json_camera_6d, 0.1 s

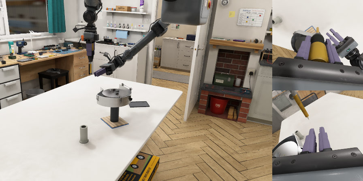R -252 -106 1431, -63 46 -62, -73 -7 68, 12. L -271 -223 1328, -6 94 33, 17 -31 93, 36. Base. Camera 652, 6 -94 -33
{"right": {"position": [-0.252, -0.106, 1.431], "rotation": [-0.268, -0.886, -0.379, -0.726, -0.073, 0.684], "gripper": 0.012}, "left": {"position": [-0.271, -0.223, 1.328], "rotation": [-0.983, -0.112, 0.142, 0.171, -0.315, 0.934], "gripper": 0.036}, "base": [0.000, 0.000, 0.000]}

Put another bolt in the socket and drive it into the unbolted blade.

{"right": {"position": [-0.228, -0.110, 1.456], "rotation": [-0.536, -0.793, -0.289, -0.589, 0.106, 0.801], "gripper": 0.012}, "left": {"position": [-0.235, -0.212, 1.323], "rotation": [-0.984, -0.109, 0.144, 0.171, -0.314, 0.934], "gripper": 0.027}, "base": [0.000, 0.000, 0.000]}
